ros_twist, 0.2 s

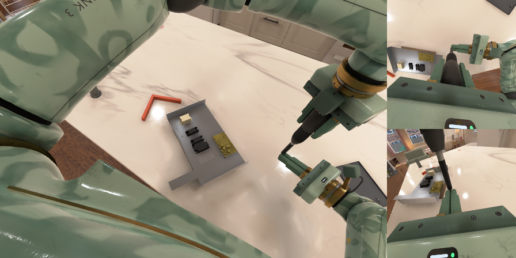R 434 -105 112, 43 87 -23, 90 -44 0, 2. L 440 -95 269, -1 1 -100, -62 -79 0, 34. Base. Head 28 58. Camera 127 32 600, 47 25 -85, 47 -88 0

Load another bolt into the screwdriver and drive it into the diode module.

right_twist: {linear: {x: 0.000, y: 0.000, z: 0.000}, angular: {x: 0.00, y: 0.00, z: 0.00}}
right_gripper: {position: 0.000}
left_twist: {linear: {x: -0.002, y: 0.001, z: 0.000}, angular: {x: 0.00, y: 0.01, z: 0.90}}
left_gripper: {position: 0.025}
cmd_vel: {linear: {x: 0.000, y: 0.000}, angular: {z: 0.00}}
head: {pan: 0.00, tilt: 0.00}
